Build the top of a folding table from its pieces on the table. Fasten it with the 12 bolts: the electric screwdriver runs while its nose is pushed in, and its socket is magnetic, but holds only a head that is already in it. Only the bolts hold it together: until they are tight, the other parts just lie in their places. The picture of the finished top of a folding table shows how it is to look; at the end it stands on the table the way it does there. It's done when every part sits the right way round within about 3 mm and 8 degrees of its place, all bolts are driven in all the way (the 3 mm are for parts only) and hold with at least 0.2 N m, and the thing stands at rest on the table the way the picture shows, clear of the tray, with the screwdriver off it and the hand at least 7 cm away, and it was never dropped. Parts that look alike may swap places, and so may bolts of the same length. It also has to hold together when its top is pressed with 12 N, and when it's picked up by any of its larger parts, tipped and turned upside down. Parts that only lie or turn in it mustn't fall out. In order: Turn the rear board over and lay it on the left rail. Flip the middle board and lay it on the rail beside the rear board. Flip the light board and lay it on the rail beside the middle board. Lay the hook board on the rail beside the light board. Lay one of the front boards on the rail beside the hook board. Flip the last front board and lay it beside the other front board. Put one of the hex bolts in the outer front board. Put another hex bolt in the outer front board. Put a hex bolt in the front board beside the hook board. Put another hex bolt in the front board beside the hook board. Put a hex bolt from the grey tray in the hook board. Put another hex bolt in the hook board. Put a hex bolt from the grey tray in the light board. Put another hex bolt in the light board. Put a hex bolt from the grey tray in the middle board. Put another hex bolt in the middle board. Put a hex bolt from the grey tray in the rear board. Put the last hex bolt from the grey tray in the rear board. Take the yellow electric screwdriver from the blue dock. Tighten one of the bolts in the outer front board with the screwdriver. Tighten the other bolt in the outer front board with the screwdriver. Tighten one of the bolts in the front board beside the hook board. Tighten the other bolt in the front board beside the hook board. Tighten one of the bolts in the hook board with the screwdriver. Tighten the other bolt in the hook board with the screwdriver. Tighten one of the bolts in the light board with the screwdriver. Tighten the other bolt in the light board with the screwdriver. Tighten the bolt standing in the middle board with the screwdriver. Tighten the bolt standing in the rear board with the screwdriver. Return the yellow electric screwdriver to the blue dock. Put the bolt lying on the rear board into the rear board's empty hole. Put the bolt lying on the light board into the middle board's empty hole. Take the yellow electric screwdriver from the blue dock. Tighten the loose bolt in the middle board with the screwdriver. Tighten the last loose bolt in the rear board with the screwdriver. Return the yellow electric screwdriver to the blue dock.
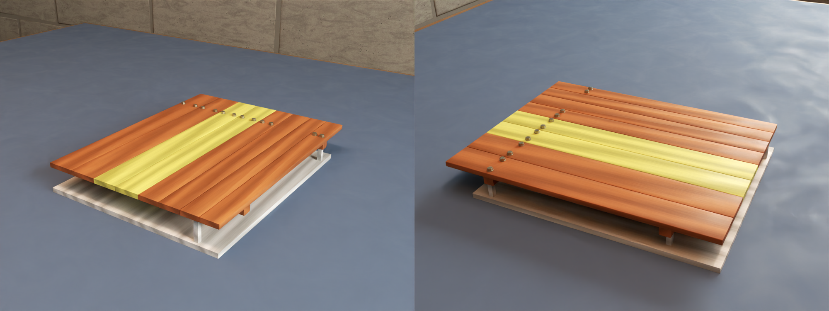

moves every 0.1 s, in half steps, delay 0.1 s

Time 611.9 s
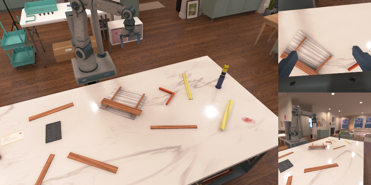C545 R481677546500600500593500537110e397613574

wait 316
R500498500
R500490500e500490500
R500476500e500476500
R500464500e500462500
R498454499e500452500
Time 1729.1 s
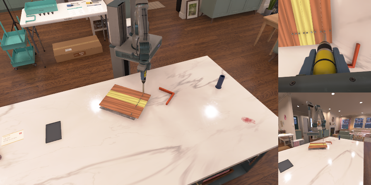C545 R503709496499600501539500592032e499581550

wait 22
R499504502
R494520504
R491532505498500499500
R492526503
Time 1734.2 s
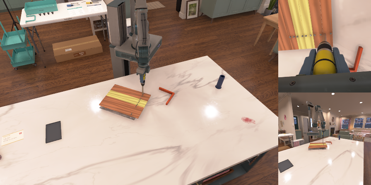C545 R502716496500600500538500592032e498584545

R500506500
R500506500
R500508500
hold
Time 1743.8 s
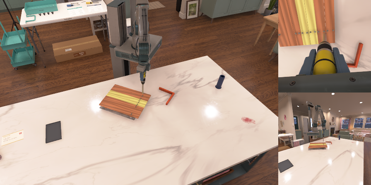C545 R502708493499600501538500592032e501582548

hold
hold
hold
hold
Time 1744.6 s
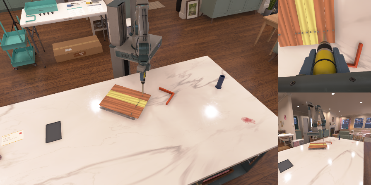C545 R502708493499600501539500592032e501582548

hold
hold
hold
hold
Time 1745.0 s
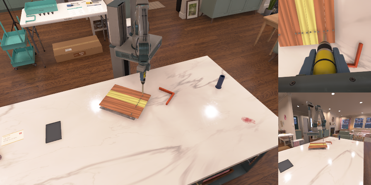C545 R502708493499600501539500592032e501582548

hold
hold
hold
hold
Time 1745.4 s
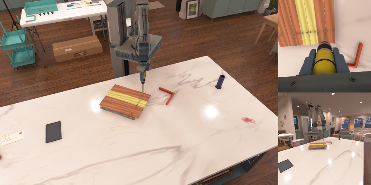C545 R502708493499600501539500592032e501582548

hold
hold
hold
hold
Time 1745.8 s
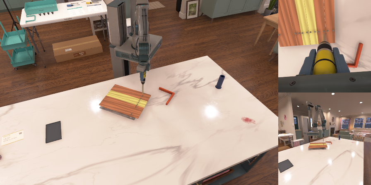C545 R502708493499600501539500592032e501582548

hold
hold
hold
hold
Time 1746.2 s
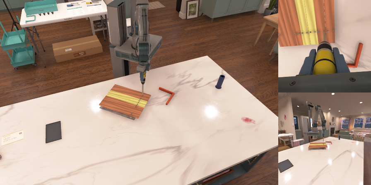C545 R502708493499600501539500592032e501582548

hold
hold
hold
hold
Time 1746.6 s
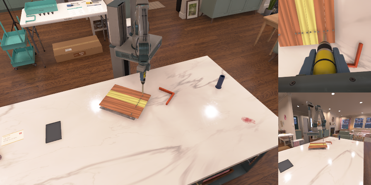C545 R502708493499600501539500592032e501582548

hold
hold
hold
hold
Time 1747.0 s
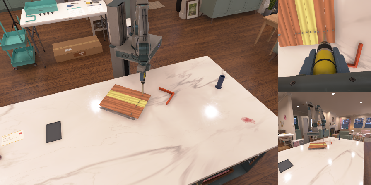C545 R502708493499600501539500592032e501582548

hold
hold
hold
hold
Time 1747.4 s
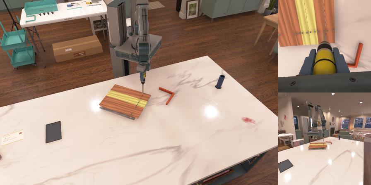C545 R502708493499600501539500592032e501582548

hold
hold
hold
hold
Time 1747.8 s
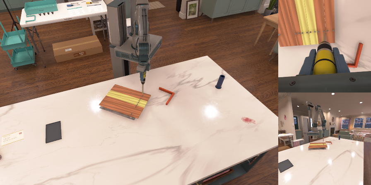C545 R502708493499600501539500592032e501582548

hold
hold
hold
hold
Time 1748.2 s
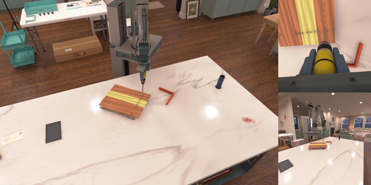C545 R502708493499600501539500592032e501582548

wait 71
R498502499
R496518500
R491532501
R493530501
R496514500
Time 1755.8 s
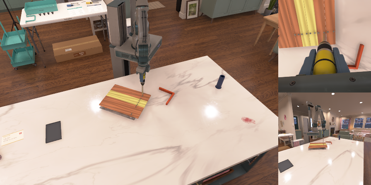C545 R501712493499600501539500592032e500583546

hold
hold
hold
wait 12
R500502500
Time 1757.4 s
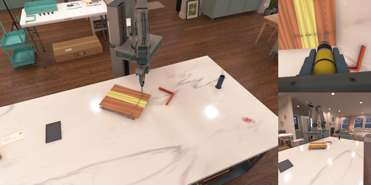C545 R501714493499600501539500592032e500584544

R500504500
R500506500
R500508500
R500508500
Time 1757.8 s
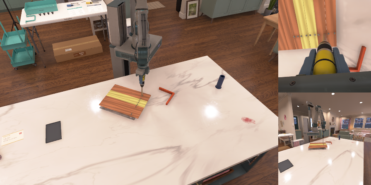C545 R501715493499600501539500592032e500585543

R500510500
hold
R500504500
R500504500
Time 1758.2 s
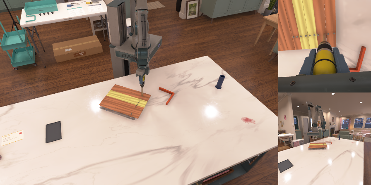C545 R501716493499600501538499592032e500585543

R500508500
hold
hold
hold
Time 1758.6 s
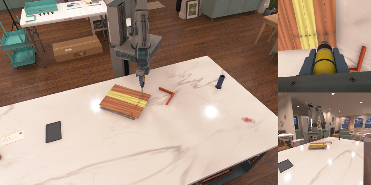C545 R501716493499600501538499592032e500585542

R500506500
hold
R500508500
hold
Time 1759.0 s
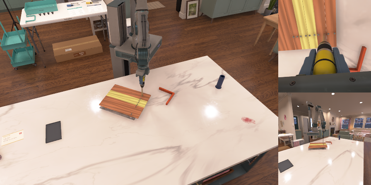C545 R501716493499600501539499592032e500585542

hold
hold
hold
R500508500
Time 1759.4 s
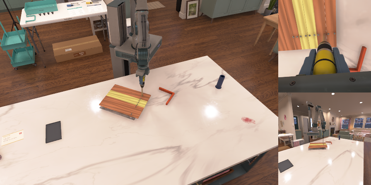C545 R501716493499600501538499592032e500586542

hold
hold
hold
hold
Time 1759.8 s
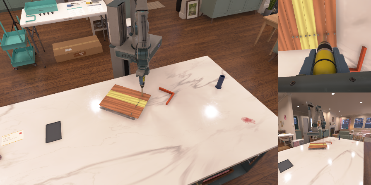C545 R501717493499600501538499592032e500586542

hold
R500508500
hold
hold
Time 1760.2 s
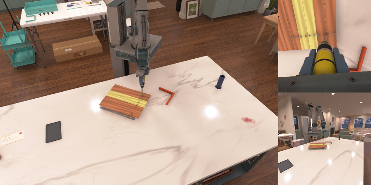C545 R501717493499600501538499592032e500586542

hold
hold
hold
hold
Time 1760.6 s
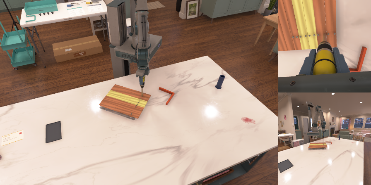C545 R501717493499600501538499592032e500586542

R500508500
hold
hold
hold
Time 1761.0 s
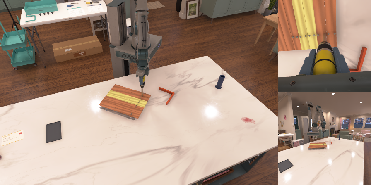C545 R501717493499600501538499592032e500586542

hold
hold
hold
R500508500
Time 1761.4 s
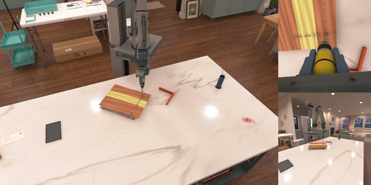C545 R501717493499600501538499592032e500586542

hold
hold
hold
hold
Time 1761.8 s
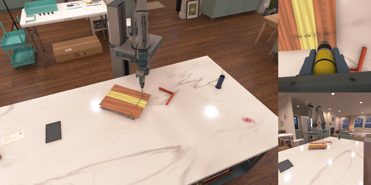C545 R501717493499600501538499592032e500586541

hold
hold
R500508500
hold
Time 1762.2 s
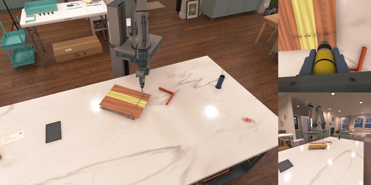C545 R501717493499600501538499592032e500586541

hold
hold
hold
hold
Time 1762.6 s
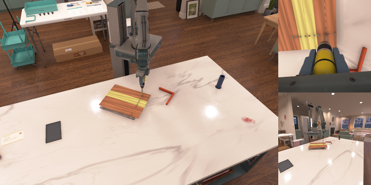C545 R501718493499600501538499593032e500586541

hold
R500508500
hold
hold
hold
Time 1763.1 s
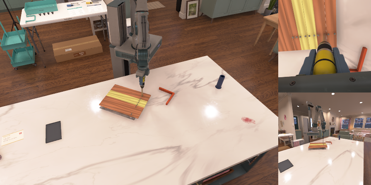C545 R501718493499600501538499592032e500586541

hold
hold
hold
hold
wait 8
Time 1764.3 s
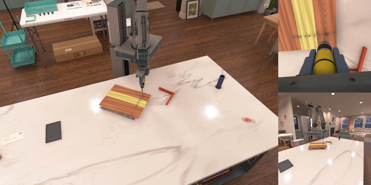C545 R501718493499600501538499592032e500586541

hold
R500504500
R500496496502500501500
R501492492504500500500
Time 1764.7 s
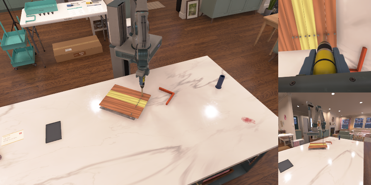C545 R501717493499600501538499592032e500586541

R502496484508500501500
R504498480510500502500
R504498476512502503500
R503498477513502501500
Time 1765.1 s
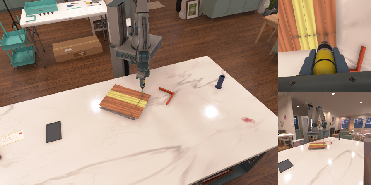C545 R502717490498600509538493592032e501588539

R502500479514502502500
R502502479516502502500
R502502479516502502500
R501504481516502502500
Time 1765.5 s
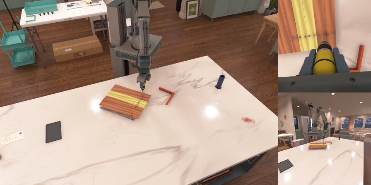C545 R502717485497598521540482590032e502593532

R501504481516502502500
R501506481516502502500
R501508483516502502500
R502504486514502502500
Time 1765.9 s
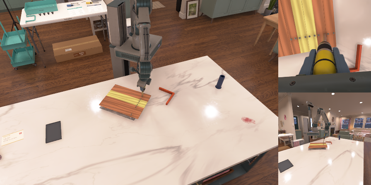C545 R502718481496595532542472586032e502600525

R500496494510502502500
R500488500506502502500
R498482504504500502500
R499482502500498500500
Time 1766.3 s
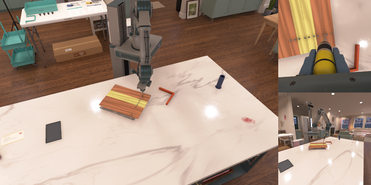C545 R502717480495592538543467584032e503604522

R497482507490498498500
R494480515482498497500
R492474518474496496500
R494474519469496496500
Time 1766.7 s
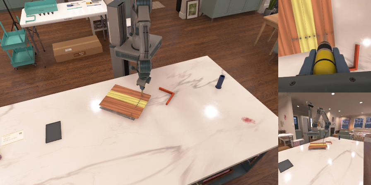C545 R502714481496595530541474587032e502599526

R493476521469496496500
R493480523469498496500
R492484520473500498500
R494486515479500498500
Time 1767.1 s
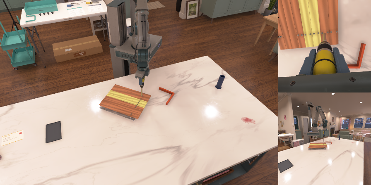C545 R500710486498600508539494592032e500588539

R497492507
hold
R500498500500500500500
hold
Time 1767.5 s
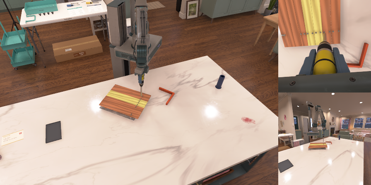C545 R499709487499600501539499592032e499584545

hold
hold
hold
hold
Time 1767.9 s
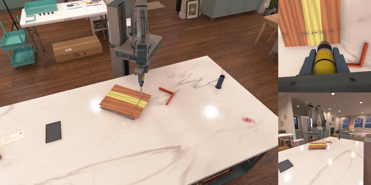C545 R499708487499600501539500592032e499584545

hold
hold
hold
hold
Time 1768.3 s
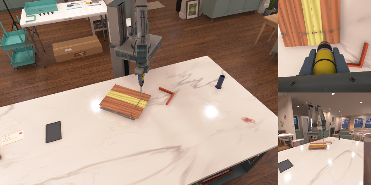C545 R499708487499600501539500592032e500584545

hold
hold
hold
hold
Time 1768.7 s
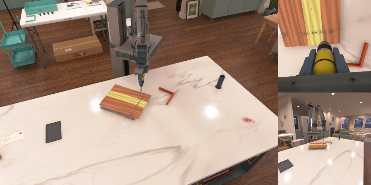C545 R499708487499600501539500592032e500584545

hold
hold
hold
hold
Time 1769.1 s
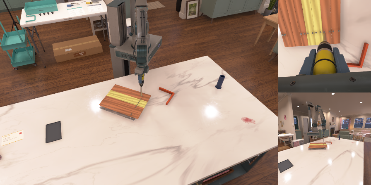C545 R499708487499600501539500592032e500584545

hold
hold
hold
hold
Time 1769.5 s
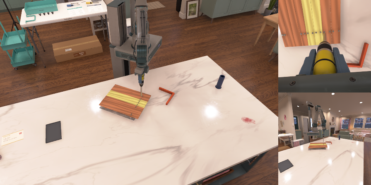C545 R499708487499600501539500592032e500584545

hold
hold
hold
hold
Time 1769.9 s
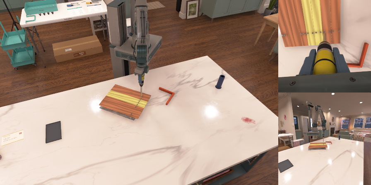C545 R499708487499600501539500592032e500584545

hold
hold
hold
R500500500
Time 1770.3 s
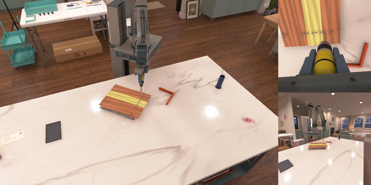C545 R499708487499600501539500592032e500584545

R497510501
R496526500499500497500e485512483
R493530501
R494518500
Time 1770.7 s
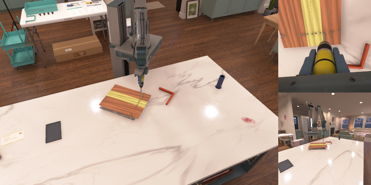C545 R499712487500600501539499592032e498585543

hold
R502498501
hold
hold
hold
